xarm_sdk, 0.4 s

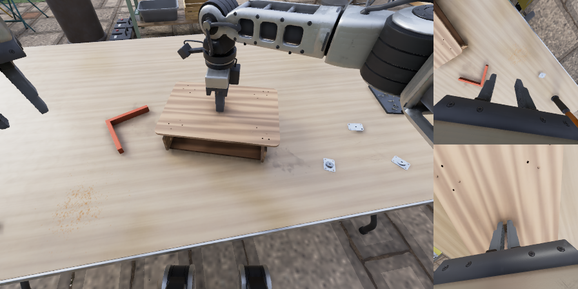R 519 -9 93, 1 -2 -100, 99 -15 1, 7. L 330 290 243, 0 0 -100, -64 77 0, 40. Base. Head 0 52. Camera 115 0 439, 62 0 -79, 0 -100 0
right.set_servo_cartesian([519.4, -9.5, 92.5, 179.4, 1.2, 81.3])
right.set_gripper_position(57)
left.set_servo_cartesian([329.8, 290.1, 243.1, -179.9, -0.1, -140.1])
left.set_gripper_position(312)
base.move(0.0, 0.0, 0.0)
head.move(0.0, 52.0)

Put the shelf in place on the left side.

right.set_servo_cartesian([517.9, -9.4, 84.4, 179.5, 1.2, 81.4])
right.set_gripper_position(0)
left.set_servo_cartesian([329.7, 290.1, 243.2, -179.9, 0.0, -140.2])
base.move(-0.1, 0.0, 0.0)
head.move(-0.1, 52.0)
